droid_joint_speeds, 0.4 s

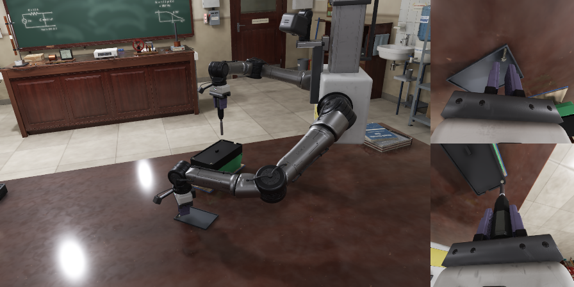R joints 99 21 -84 90 98 -100 18, 534 -49 302, 0 0 -100, 78 -62 0, 29. L joints 52 47 -46 69 67 -89 43, 603 437 34, 6 -9 -99, 52 -85 11, 14. Torso joints 258. Base. Camera 232 1435 779, 20 -89 -41, -98 -20 -6

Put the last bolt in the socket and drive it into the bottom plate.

[0.00, 0.00, 0.00, 0.00, 0.00, 0.00, 0.00, 1.00, 0.01, -0.01, 0.00, -0.01, 0.00, 0.00, 0.00, 0.85, 0.000, 0.000, 0.000, 0.000]
